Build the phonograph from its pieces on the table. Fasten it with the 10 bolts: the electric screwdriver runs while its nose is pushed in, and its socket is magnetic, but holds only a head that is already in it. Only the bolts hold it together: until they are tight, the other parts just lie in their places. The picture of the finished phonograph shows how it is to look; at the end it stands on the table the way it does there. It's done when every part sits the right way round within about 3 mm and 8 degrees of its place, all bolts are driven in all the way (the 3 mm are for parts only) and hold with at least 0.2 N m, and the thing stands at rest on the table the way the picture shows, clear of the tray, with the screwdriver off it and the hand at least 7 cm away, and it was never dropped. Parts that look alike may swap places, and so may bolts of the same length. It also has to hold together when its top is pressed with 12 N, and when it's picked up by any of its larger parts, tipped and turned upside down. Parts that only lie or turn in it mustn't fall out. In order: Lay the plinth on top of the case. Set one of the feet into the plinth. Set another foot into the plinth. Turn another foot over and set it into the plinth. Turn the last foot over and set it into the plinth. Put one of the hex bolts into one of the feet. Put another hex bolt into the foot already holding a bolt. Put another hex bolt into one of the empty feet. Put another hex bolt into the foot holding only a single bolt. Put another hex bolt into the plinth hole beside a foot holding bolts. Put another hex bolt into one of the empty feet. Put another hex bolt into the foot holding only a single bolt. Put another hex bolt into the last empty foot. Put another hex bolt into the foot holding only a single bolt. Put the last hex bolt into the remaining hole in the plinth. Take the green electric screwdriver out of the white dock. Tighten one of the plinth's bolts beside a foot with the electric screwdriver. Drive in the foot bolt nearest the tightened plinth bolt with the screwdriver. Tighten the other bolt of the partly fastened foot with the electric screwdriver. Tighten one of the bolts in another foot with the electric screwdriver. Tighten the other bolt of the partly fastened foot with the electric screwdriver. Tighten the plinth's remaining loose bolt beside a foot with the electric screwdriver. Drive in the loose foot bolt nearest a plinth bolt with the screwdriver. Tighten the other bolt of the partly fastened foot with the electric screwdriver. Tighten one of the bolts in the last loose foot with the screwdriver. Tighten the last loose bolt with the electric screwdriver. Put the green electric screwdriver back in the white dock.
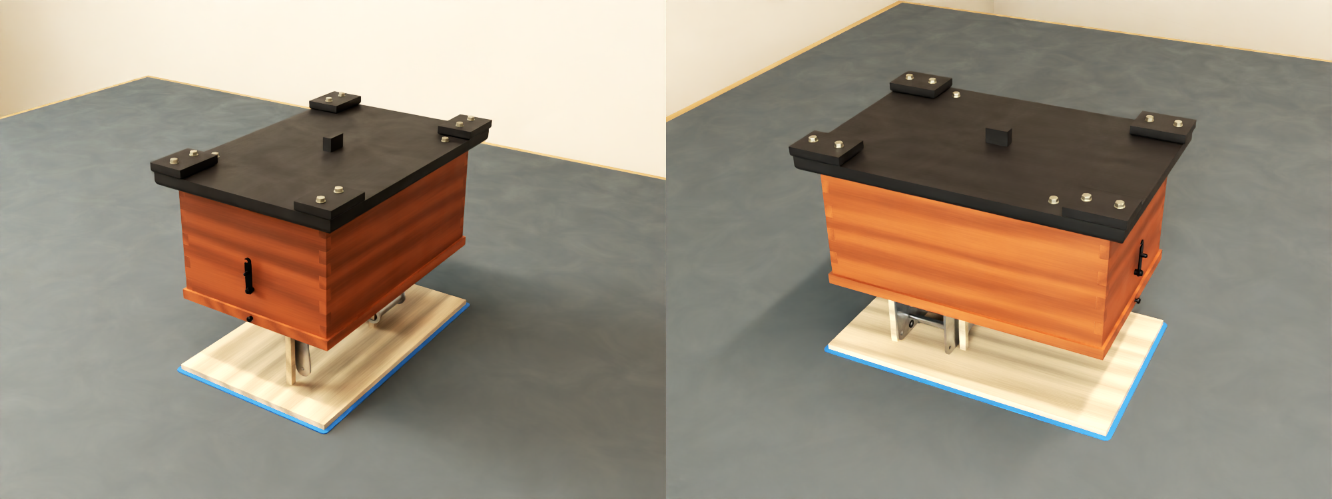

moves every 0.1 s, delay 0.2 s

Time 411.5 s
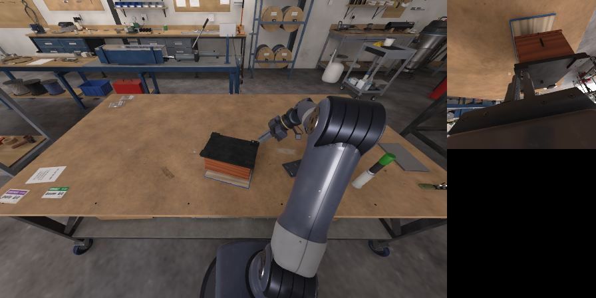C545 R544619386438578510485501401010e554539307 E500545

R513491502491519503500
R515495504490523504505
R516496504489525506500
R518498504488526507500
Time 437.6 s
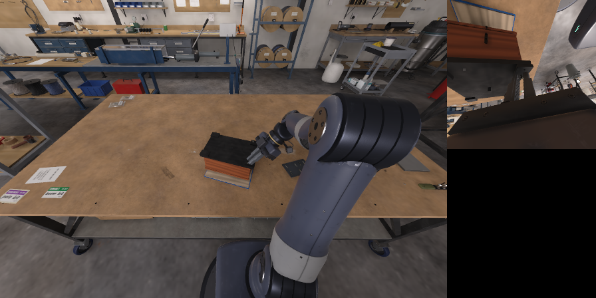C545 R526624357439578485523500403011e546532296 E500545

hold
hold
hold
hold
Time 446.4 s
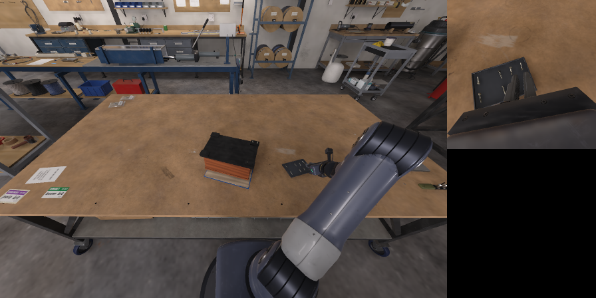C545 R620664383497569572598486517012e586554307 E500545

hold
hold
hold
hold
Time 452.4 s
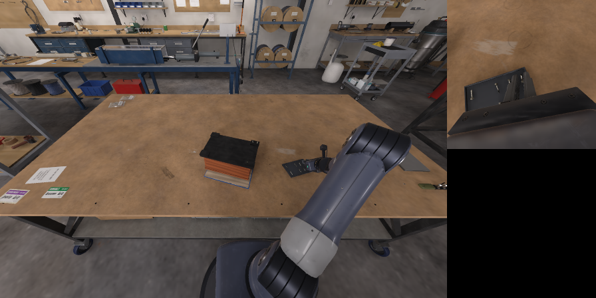C545 R620668392497569572598486517012e586559313 E500545

R499503499
R499503499
R500503499
R500499499
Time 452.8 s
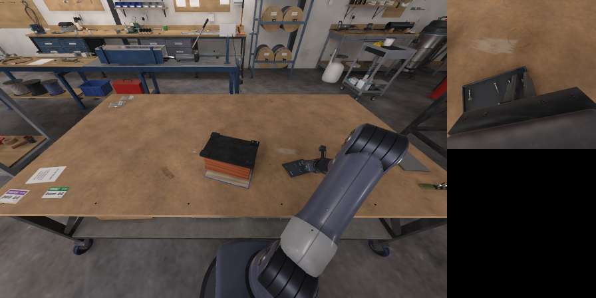C545 R620670392497569572598486517012e587560313 E500545

hold
hold
hold
hold
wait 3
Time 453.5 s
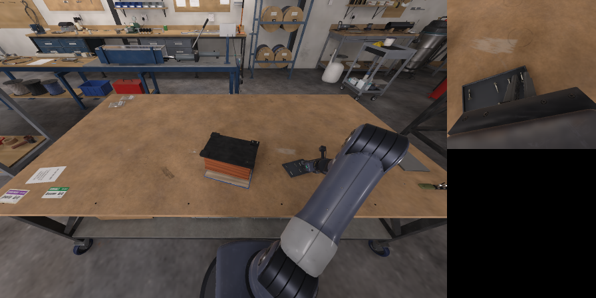C545 R620669392497569572598486517012e587560313 E500545

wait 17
R499500500500500500488
hold
hold
hold
hold
hold
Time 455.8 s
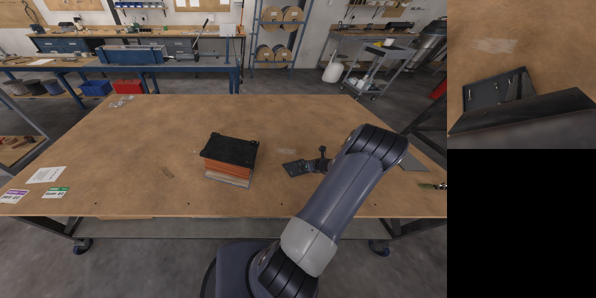C545 R620670392497569572598486517006e587560314 E500545

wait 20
R500499499
R500496499
R499493500
R497487502501497498500
R494481505502493496500
R488473507503489494500
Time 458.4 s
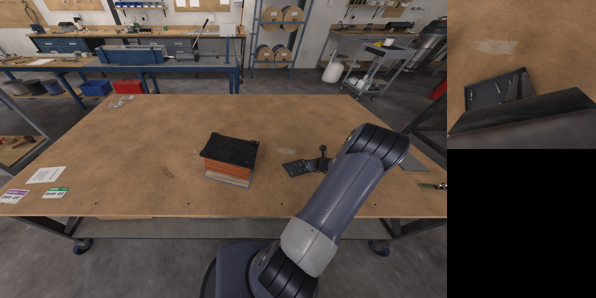C545 R620668392497569572597486517006e586560313 E500545

R483467509504484492500
R479464510505480489500
R476464511506476486500
R473464511507475485500
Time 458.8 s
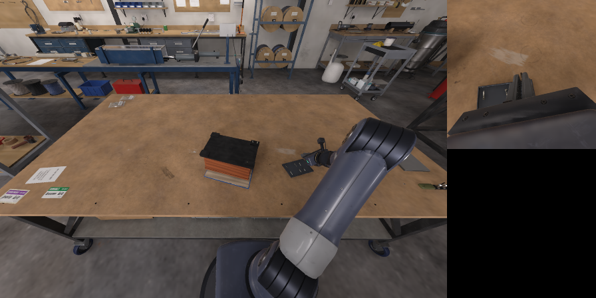C545 R614656396490566574590474535006e582554311 E500545

R473465508507475486500
R471467504507475485500
R470470502507475485500
R470472500507474485500
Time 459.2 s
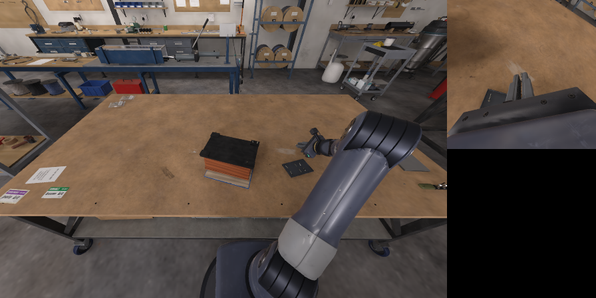C545 R602640400477563574563451561006e576548308 E500545

R471474499507475485500
R472475496507475485500
R472477494507475485500
R473479492508475485500
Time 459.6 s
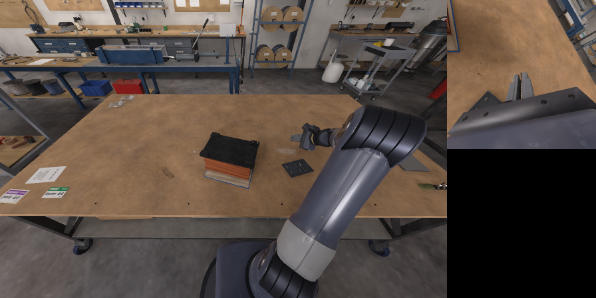C545 R589628400464562570522433571006e570543305 E500545

R474480491508474485500
R475483490508475486500
R475484489509475486500
R476486488509475486500
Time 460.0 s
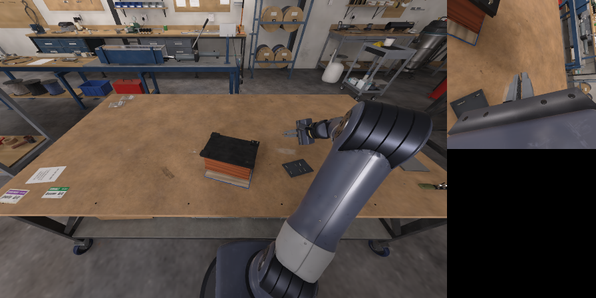C545 R578619397454564561478425563006e564539301 E500545

R476488486509474487500
R477489485509474488500
R477490483509474487500
R478492483509474488500
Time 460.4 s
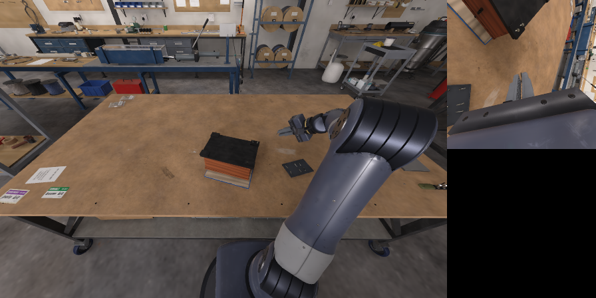C545 R567613392446567550443427536006e560536298 E500545

R479492483510474489500
R480493483510473489500
R480495481510473490500
R481497482510473491500
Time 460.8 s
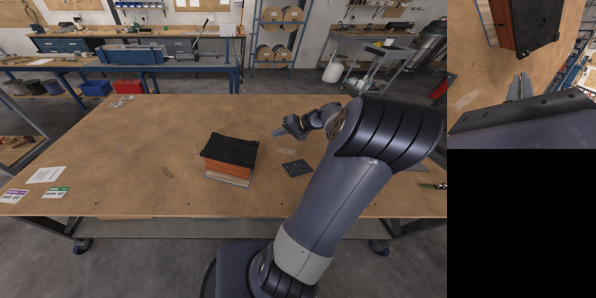C545 R557610384441571538423437498006e556533295 E500545

R482497482511472491500
R484498482511473493500
R485499482511473494500
R486501481511472494500
